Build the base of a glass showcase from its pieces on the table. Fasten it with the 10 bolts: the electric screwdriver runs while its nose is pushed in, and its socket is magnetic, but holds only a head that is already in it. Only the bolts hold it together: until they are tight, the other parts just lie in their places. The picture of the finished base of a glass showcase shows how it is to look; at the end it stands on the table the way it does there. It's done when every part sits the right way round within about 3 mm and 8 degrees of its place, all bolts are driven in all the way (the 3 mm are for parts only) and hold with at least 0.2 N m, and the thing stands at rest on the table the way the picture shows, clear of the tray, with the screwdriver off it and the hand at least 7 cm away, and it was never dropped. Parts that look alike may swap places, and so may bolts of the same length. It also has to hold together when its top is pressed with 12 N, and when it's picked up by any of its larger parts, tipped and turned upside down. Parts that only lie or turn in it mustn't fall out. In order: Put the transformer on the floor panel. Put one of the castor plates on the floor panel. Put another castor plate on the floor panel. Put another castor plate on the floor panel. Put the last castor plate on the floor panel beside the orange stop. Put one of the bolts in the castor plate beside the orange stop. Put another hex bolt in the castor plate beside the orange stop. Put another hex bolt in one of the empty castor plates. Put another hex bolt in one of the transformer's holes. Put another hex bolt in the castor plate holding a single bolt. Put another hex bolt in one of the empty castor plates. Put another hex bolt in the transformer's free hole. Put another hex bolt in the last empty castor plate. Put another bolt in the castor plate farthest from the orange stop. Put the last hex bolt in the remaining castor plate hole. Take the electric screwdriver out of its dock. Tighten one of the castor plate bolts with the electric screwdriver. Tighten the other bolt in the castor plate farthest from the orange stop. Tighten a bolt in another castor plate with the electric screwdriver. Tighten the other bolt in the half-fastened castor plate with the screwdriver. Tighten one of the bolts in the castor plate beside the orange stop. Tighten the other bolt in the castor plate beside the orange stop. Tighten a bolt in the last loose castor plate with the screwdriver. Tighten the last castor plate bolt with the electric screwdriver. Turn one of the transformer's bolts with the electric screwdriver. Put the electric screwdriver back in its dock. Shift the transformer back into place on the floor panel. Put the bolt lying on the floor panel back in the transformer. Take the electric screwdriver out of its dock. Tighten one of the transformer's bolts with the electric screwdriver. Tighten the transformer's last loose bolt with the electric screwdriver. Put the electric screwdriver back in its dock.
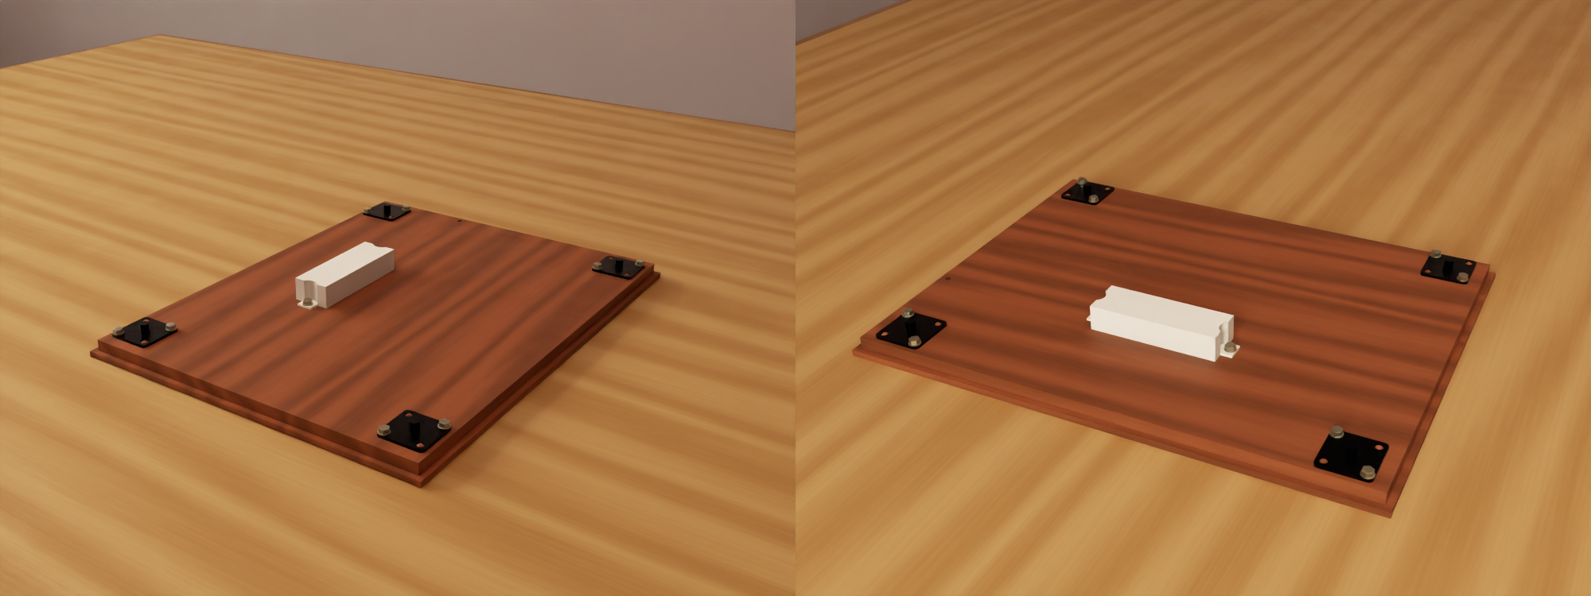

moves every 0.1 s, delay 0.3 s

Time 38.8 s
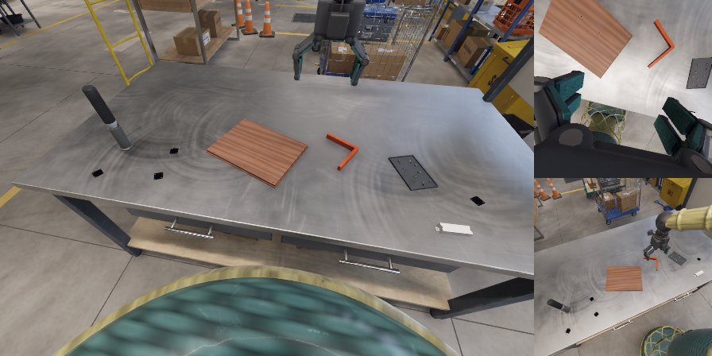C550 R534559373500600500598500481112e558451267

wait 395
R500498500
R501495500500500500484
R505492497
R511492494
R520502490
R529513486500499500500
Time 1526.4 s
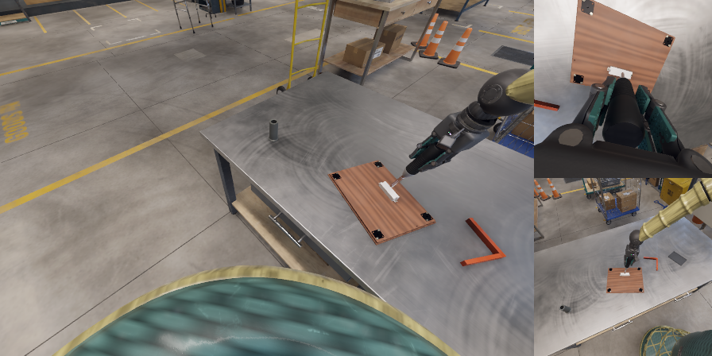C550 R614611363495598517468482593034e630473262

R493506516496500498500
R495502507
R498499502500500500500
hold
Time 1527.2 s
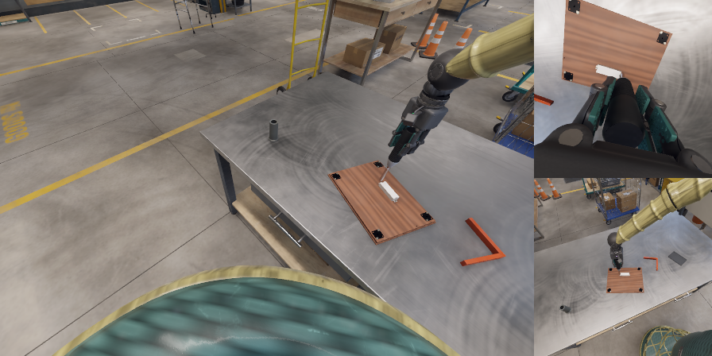C550 R607614379500600501467499595034e620479287

hold
hold
hold
hold
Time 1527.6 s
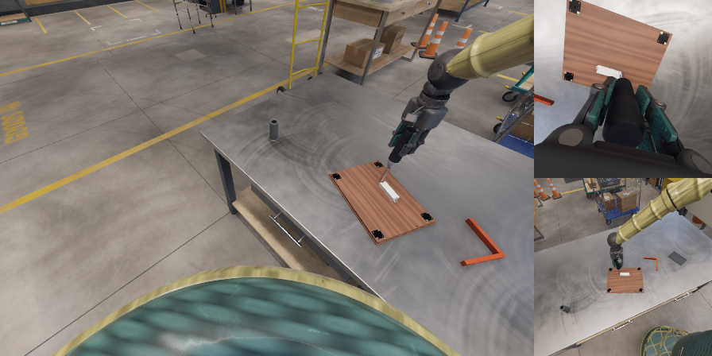C550 R607614379500600500467500595034e621479287

hold
hold
hold
hold
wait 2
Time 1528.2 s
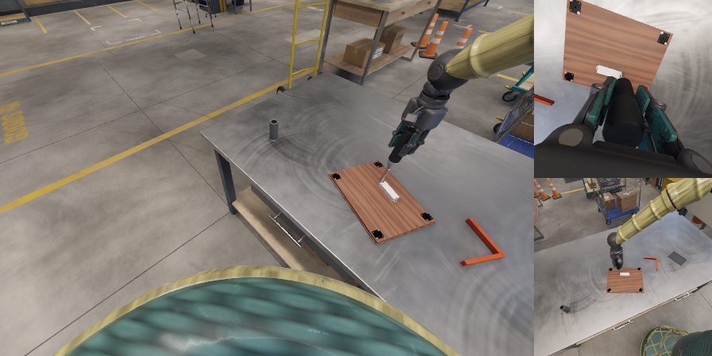C550 R608615379500600500467500595034e621479287

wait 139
R500498500
R501498501
R502498501
R503498502
R503499502
R503500502
R502501501
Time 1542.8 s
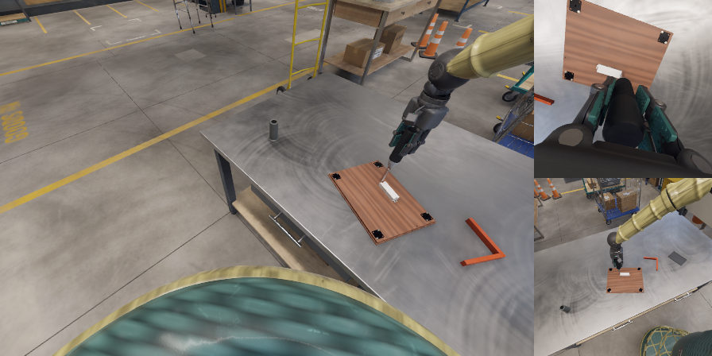C550 R608614379500600500467500594034e621480287

R500502500
R499502500
R499502500
R500502499
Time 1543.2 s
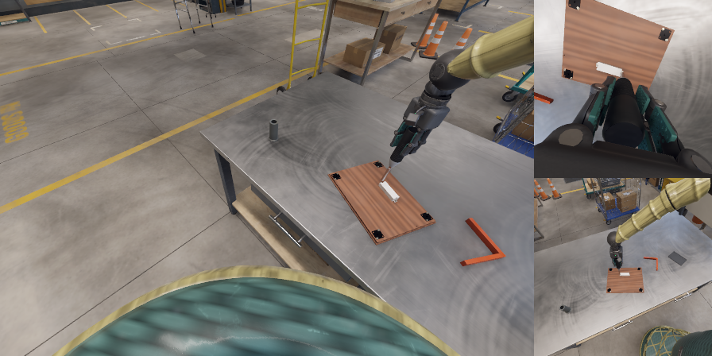C550 R610615380500600500467500594034e622481288

R500503499
R499502499
R499501499
R500500500
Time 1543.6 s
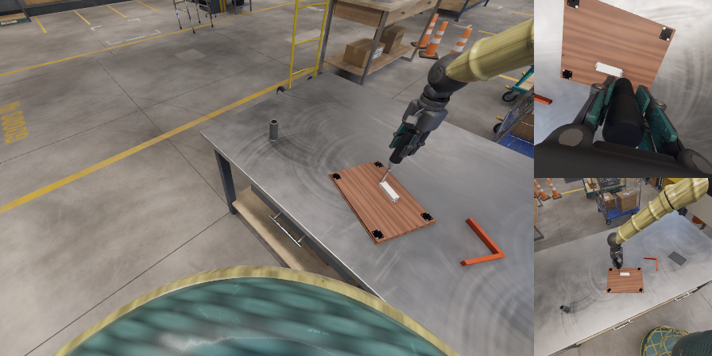C550 R610617380500600500467500595034e622481288

R500500500
R500500500
R500500500
hold
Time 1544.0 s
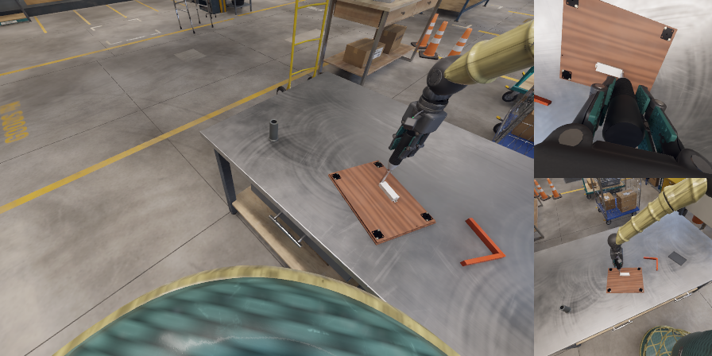C550 R610618380500600500467500595034e622482289

R500499500
R499500499
R499501499
hold
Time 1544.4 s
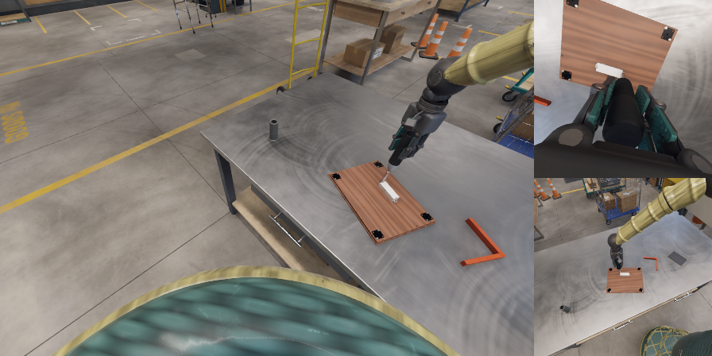C550 R610619380500600500467500595034e623482289

R500502500
R500503500
R500503500
R499503500
